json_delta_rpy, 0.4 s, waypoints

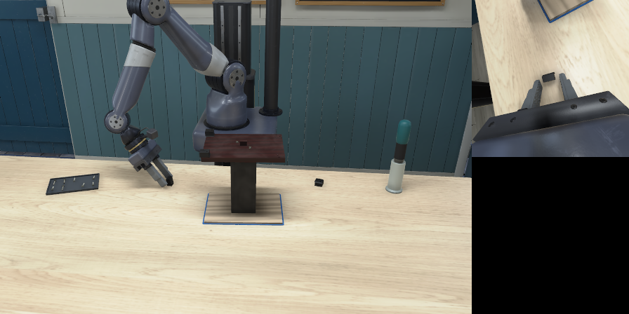R 366 -148 18, 6 59 -80, 100 -10 1, 38. Base. Camera 1507 201 649, -90 -10 -43, -11 99 -1

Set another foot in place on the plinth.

{"arm": {"position": {"x": -0.7, "y": -0.2, "z": 0.0}, "rotation": {"roll": -0.1, "pitch": 0.0, "yaw": 0.0}, "grip": 0.00}, "base": {"forward": 0.0, "left": 0.1, "turn_left": 0.0}}
